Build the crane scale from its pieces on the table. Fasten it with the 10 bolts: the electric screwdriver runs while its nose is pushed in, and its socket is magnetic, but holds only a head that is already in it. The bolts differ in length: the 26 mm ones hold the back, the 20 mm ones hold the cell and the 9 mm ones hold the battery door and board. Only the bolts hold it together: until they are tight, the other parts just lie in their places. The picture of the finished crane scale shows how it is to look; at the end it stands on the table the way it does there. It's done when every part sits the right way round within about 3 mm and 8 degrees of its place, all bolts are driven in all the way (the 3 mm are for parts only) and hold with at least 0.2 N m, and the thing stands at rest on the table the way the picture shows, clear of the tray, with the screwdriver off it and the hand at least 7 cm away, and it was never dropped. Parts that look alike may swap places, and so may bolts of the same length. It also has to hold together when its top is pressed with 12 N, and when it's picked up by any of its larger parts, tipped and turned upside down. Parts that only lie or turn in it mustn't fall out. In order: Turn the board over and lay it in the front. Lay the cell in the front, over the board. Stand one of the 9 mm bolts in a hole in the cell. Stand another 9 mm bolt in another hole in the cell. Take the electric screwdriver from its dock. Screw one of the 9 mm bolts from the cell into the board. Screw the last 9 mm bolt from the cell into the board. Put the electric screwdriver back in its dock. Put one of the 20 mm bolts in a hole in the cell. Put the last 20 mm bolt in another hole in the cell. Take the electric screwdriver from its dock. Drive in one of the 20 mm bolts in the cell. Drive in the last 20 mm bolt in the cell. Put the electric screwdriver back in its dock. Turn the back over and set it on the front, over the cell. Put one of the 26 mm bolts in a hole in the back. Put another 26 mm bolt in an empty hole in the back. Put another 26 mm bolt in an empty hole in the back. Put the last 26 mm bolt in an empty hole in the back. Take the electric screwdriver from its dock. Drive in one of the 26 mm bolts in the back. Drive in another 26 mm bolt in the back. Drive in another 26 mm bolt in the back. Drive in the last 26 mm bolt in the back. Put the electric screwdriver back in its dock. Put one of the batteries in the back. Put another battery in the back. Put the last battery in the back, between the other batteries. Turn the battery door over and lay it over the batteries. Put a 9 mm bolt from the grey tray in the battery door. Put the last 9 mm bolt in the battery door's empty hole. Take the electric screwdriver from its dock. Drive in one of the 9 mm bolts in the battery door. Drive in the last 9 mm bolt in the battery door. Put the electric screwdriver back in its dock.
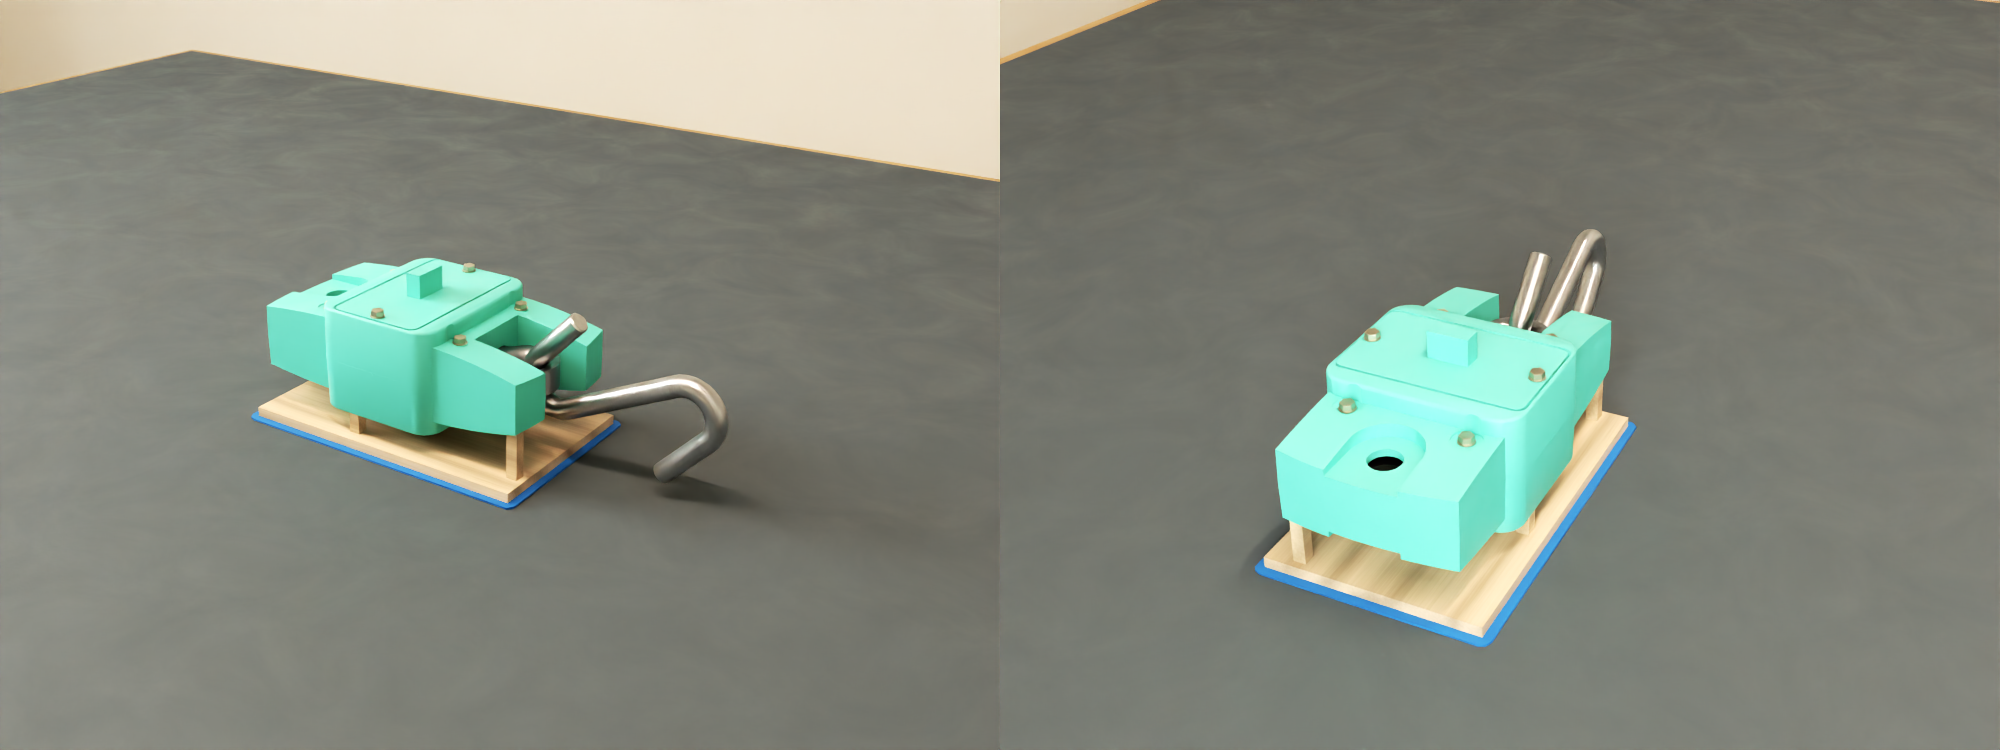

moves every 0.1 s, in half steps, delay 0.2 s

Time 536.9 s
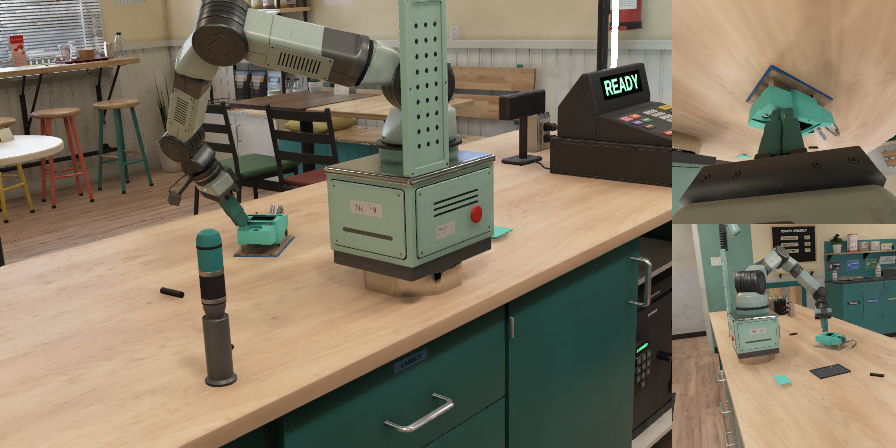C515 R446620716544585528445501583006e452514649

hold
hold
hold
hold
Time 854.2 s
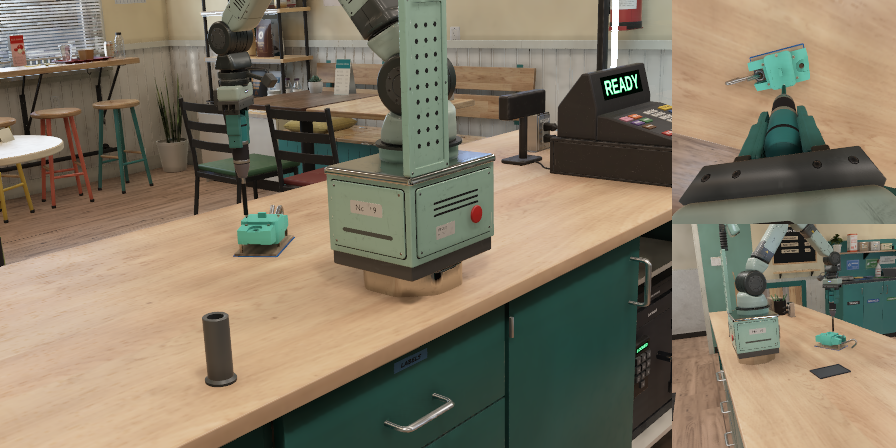C515 R446579727500600501475501403037e494467687

hold
R501500504
R497500501
R497500501
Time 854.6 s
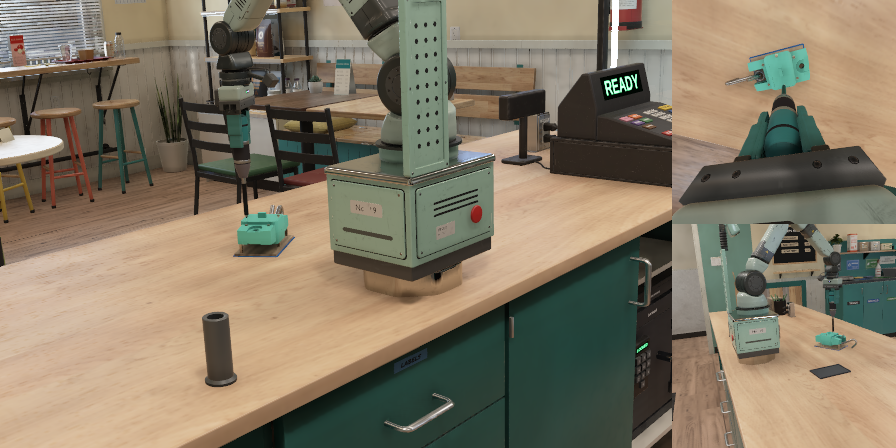C515 R447579728500600500475500403037e494467688

R496500499
R499500497
R501502498
hold
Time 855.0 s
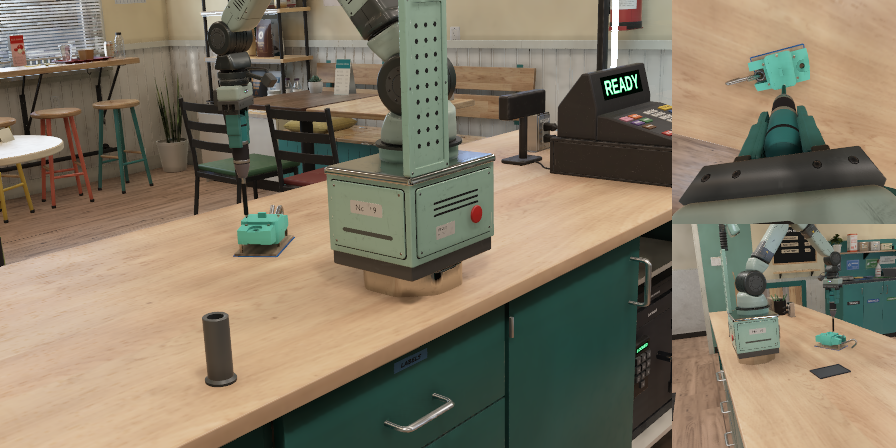C515 R446579728501600501475501403037e494467688

R502502501
R502504501
R501504503
hold
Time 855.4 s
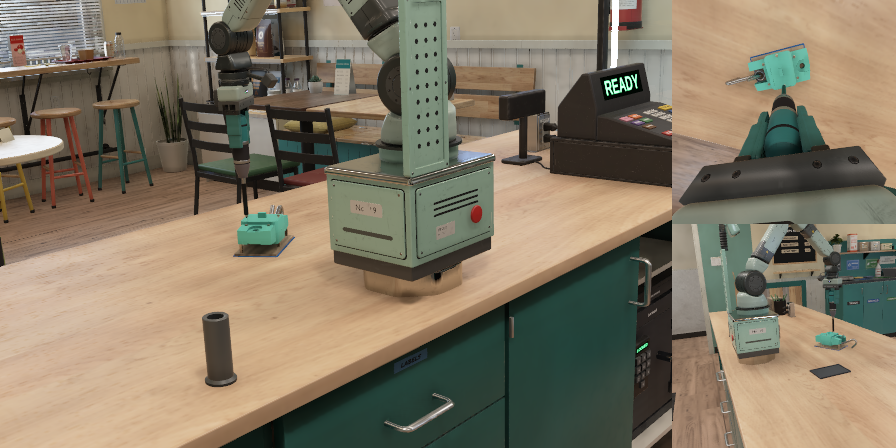C515 R447579728500600501475501403037e494467688

R499504502
R498504499
R501504498
hold
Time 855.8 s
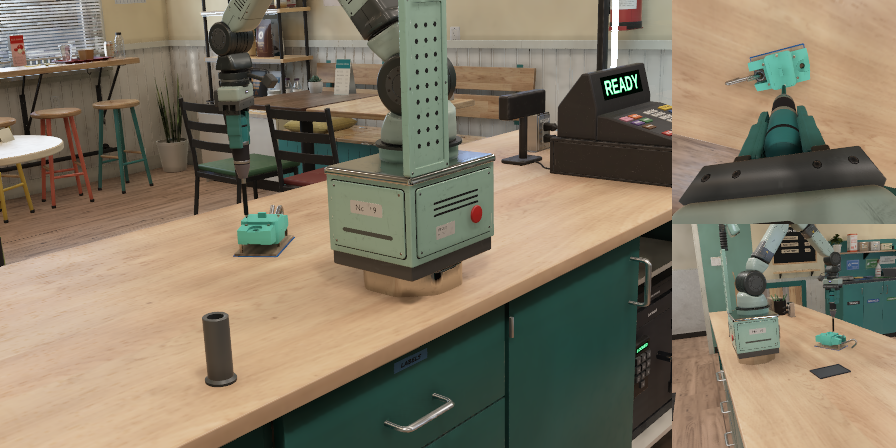C515 R447580728500600501475501403037e494467688

hold
hold
R499506502
hold
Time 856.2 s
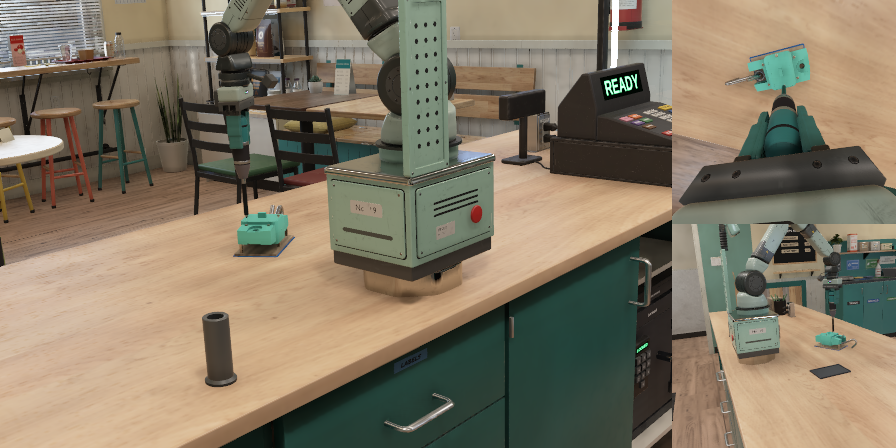C515 R447580728500600501475501403037e494467688

R500506500
R500508500
hold
hold
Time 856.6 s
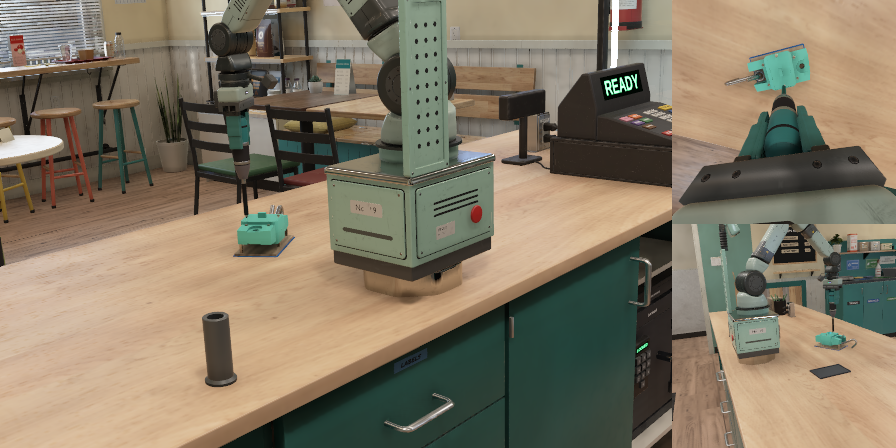C515 R446580728500600501475501403037e494468688

R500508500
hold
hold
hold
R500508500
hold
hold
hold
R500510500
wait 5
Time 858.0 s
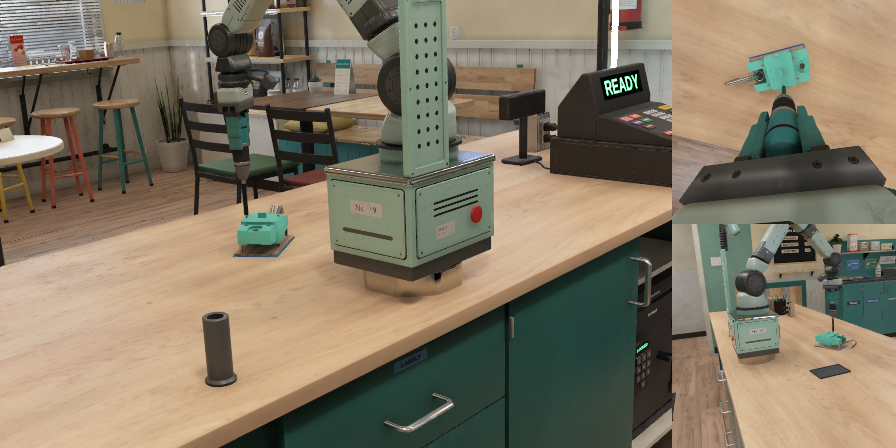C515 R446580728501600501475501403037e493468688

hold
R500512500
hold
R500498500500500500500
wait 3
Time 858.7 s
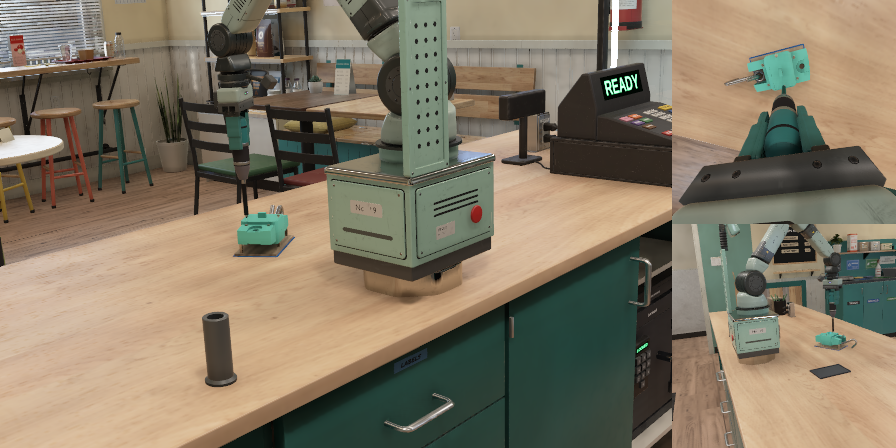C515 R446580728501600500475501403037e493468688

hold
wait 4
R502502501501500503500
R502494501
R500484500
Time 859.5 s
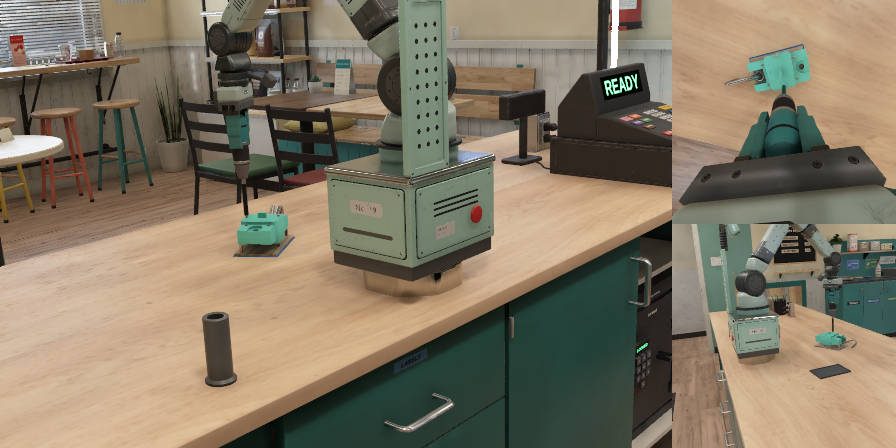C515 R446580728501600500475500403037e494468688

R499474502
R501470503
R503490503
R501510503
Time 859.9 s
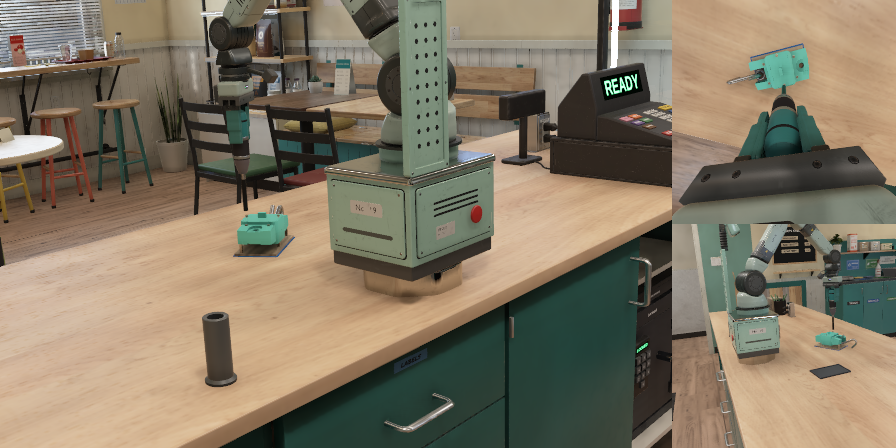C515 R447576728500600501475501403037e495466687

R502516501
R500510500
hold
hold
